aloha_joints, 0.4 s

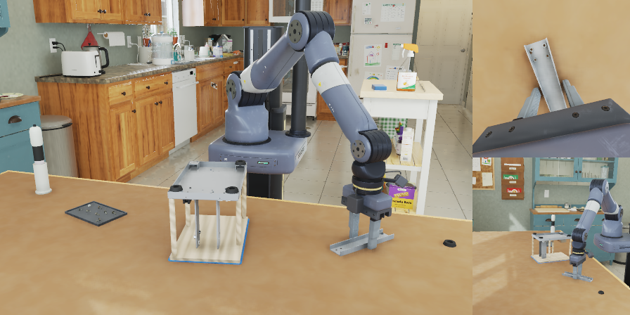R joints -46 66 66 0 48 -92, 444 398 14, 0 0 -100, 67 74 0, 48. Torso joints 512. Base. Camera 1422 395 484, -92 -29 -28, -30 95 0
[-0.802, 1.148, 1.150, 0.003, 0.842, -1.600, 0.44, 0.512, 0.000, 0.000, 0.000]

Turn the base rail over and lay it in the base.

[-0.804, 1.147, 1.151, -0.001, 0.838, -1.595, 0.05, 0.512, 0.000, 0.000, 0.000]
